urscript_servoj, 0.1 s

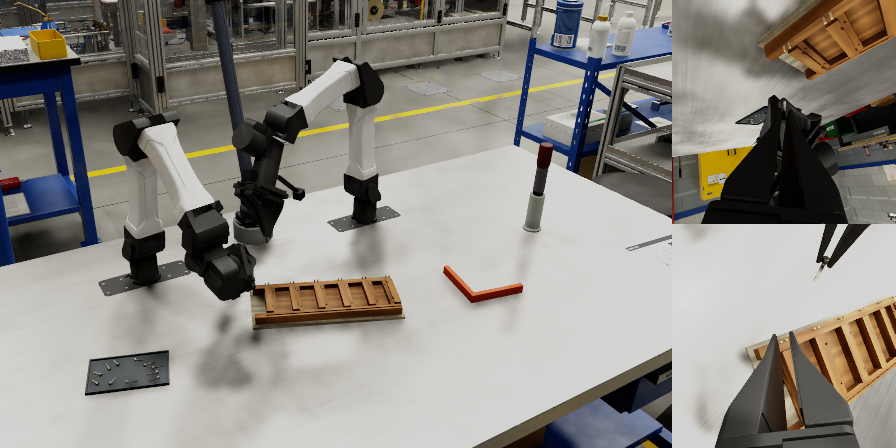R joints 10 9 122 61 40 27, 248 -122 94, -26 73 -63, 48 66 57, 11. L joints 76 3 106 34 109 -7, 215 -62 132, 45 -47 -76, 89 32 33, 6. Camera 1417 -640 873, -75 47 -48, 52 85 2
servoj([0.1701, 0.1644, 2.1206, 1.0613, 0.6992, 0.4789]) # right
rq_move(218) # right
servoj([1.3194, 0.0498, 1.8542, 0.5940, 1.8959, -0.1284]) # left
rq_move(235) # left

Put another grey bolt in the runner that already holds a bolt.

servoj([0.1236, 0.1862, 2.0743, 1.0611, 0.8052, 0.2430]) # right
servoj([1.2289, 0.2395, 1.5991, 0.7265, 1.8378, -0.0249]) # left
rq_move(247) # left
